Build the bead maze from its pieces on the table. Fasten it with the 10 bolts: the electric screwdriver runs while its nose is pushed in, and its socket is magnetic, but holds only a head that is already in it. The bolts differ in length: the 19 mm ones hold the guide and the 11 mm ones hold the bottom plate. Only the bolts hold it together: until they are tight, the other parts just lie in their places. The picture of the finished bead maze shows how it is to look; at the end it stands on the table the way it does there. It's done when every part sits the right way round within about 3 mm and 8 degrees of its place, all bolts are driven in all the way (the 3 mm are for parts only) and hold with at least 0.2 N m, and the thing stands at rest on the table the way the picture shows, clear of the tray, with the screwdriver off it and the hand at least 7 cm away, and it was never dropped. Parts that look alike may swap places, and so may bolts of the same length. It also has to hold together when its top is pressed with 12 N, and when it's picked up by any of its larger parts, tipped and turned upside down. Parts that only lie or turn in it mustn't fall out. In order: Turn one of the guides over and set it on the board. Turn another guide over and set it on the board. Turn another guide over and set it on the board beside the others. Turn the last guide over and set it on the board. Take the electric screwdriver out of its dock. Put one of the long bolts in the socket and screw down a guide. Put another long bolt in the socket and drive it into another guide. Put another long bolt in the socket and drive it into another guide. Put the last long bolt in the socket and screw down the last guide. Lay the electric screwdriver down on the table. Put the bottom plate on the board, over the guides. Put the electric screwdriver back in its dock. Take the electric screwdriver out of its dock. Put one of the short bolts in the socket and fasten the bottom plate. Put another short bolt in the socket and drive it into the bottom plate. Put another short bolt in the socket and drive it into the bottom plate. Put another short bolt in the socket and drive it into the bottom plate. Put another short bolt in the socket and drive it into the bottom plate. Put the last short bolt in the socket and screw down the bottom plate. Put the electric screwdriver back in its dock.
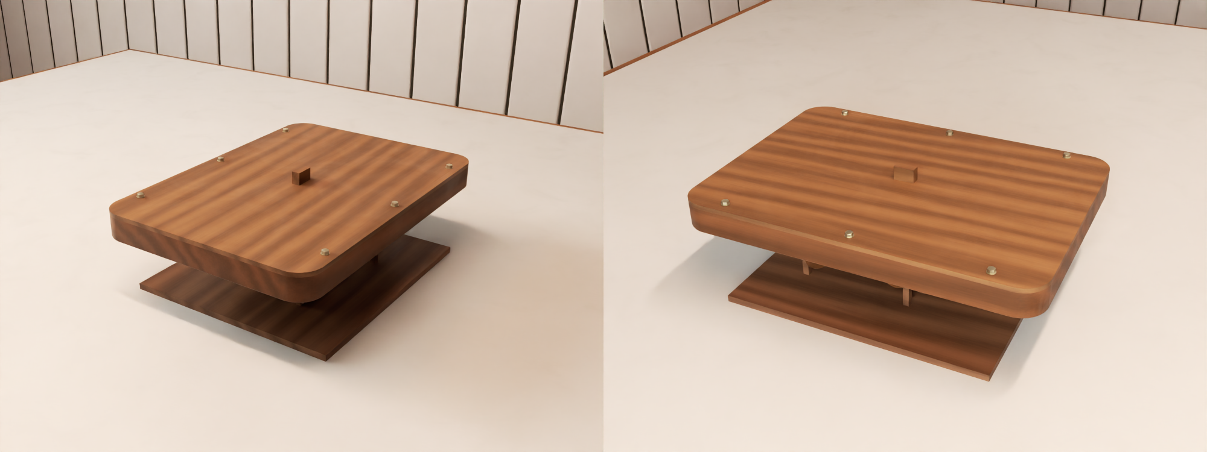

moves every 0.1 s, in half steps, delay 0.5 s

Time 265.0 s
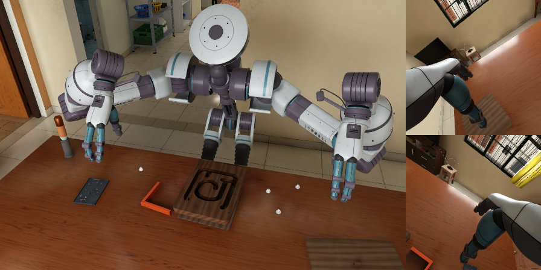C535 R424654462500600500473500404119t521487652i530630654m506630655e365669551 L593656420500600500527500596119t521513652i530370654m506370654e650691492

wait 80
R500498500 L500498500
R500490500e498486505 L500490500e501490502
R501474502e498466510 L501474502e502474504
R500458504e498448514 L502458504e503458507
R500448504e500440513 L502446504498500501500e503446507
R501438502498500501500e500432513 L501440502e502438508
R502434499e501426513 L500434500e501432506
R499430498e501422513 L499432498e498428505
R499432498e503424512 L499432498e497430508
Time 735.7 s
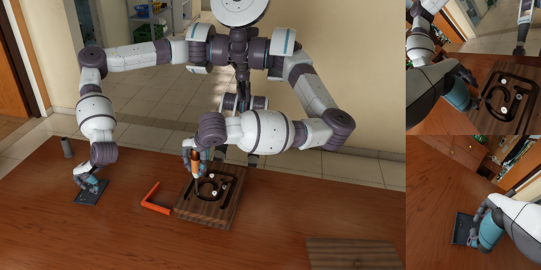C535 R381738497500600500413500549008t524538633i526579635m509554593e382636584 L493694478498600493562496422024t521468653i534423654m509422654e612659486

hold
hold
hold
hold
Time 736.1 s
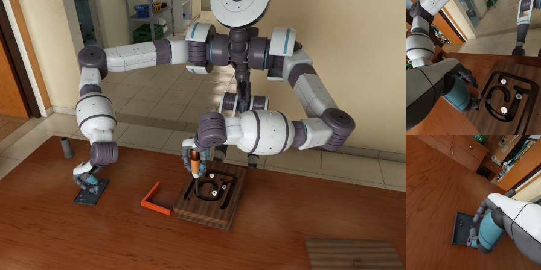C535 R381738497500600500413500549008t524538633i526579635m509554593e382636584 L493695478498600494561496421024t521468653i534423654m508423653e611659486

hold
L500512500
Lt502473493
L500510500
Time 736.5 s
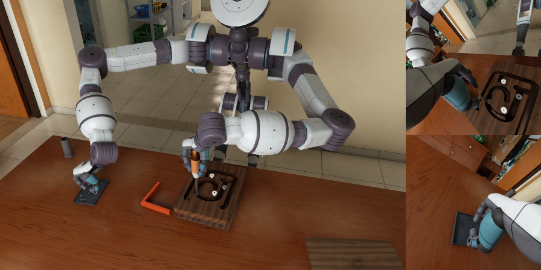C535 R381738497500600500413500549008t524538633i526579635m509554593e382636584 L493695478498600494561496421024t521468653i534423654m508423653e611659486

hold
Lt502473492
L502510499500502500500m500514494
hold
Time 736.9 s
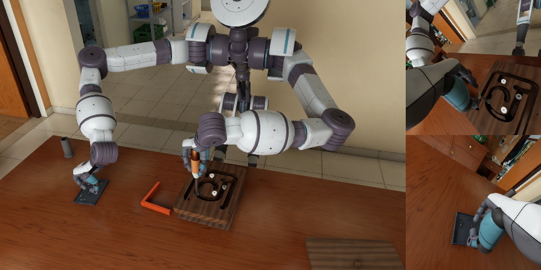C535 R381738497500600500413500549008t524538633i526579635m509554593e382636584 L493695478498600494561496421024t521468653i534423654m508423653e611659486

L500510500
hold
L499512498
hold
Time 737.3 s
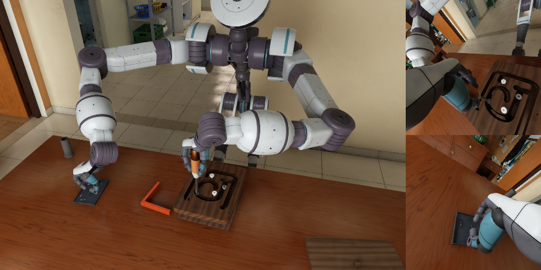C535 R381738497500600500413500549008t524538633i526579635m509554593e382636584 L493695478498600494561496421024t521468653i534423654m508423653e611659486

L500510500
hold
hold
hold
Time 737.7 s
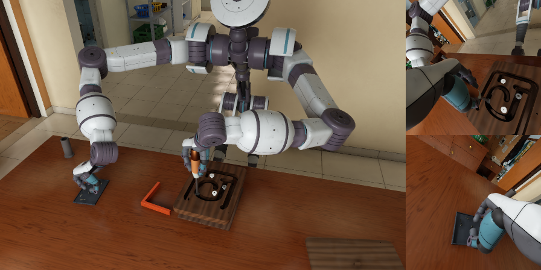C535 R381738497500600500413500549008t524538633i526579635m509554593e382636584 L493695478498600493561496421024t521468653i534423654m509423653e611659486

L500510500
hold
hold
L499510498
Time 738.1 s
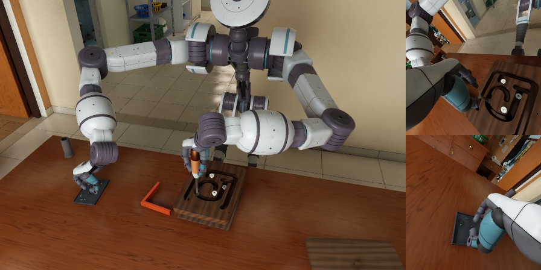C535 R381738497500600500413500549008t524538633i526579635m509554593e382636584 L493695478498600493561496421024t521468653i534423654m509423653e611660486

hold
L500512500
hold
L502510499
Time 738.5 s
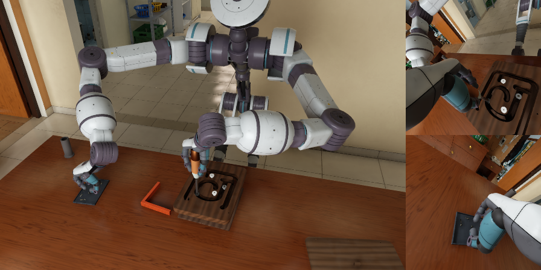C535 R381738497500600500413500549008t524538633i526579635m509554593e382636584 L493695478498600493561496421024t521468653i534423654m509423653e611660486

L502510499502502499500
hold
hold
L499510498
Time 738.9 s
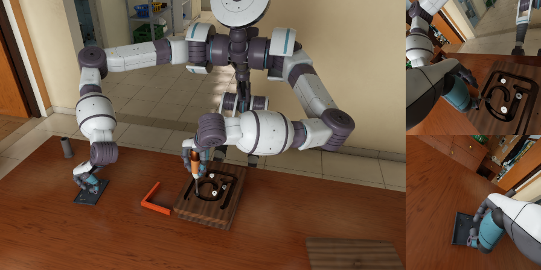C535 R381738497500600500413500549008t524538633i526579635m509554593e382636584 L493695478498600493561496421024t521468653i534423654m509423653e611660486

hold
hold
L500510500
hold
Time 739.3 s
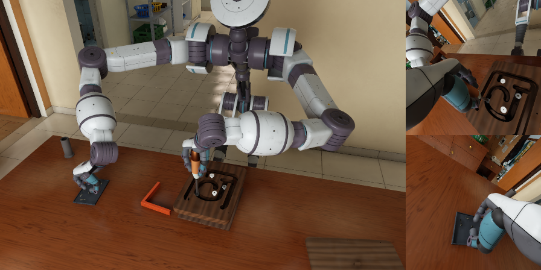C535 R381738497500600500413500549008t524538633i526579635m509554593e382636584 L493695478498600494560496420024t521468653i534423654m509423653e611660486

hold
L500510500
hold
L500512500
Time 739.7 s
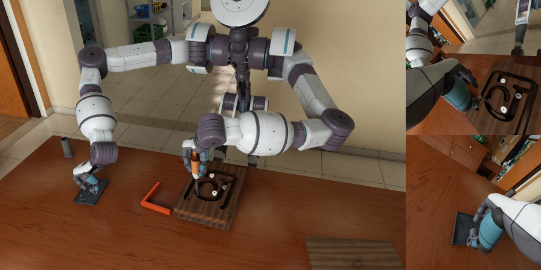C535 R381738497500600500413500549008t524538633i526579635m509554593e382636584 L493695478498600494560496420024t521468653i534423654m509423653e611660486

hold
L500510500500502500500
hold
hold
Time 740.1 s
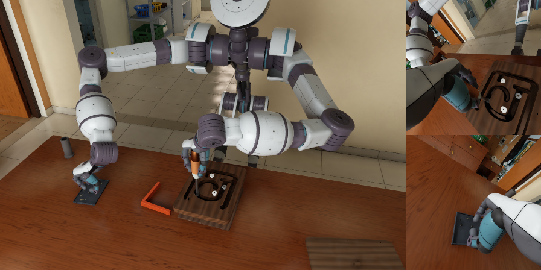C535 R381738497500600500413500549008t524538633i526579635m509554593e382636584 L493696478498600494560496420024t521468653i534423654m509423653e611660486

hold
L502510499
hold
hold
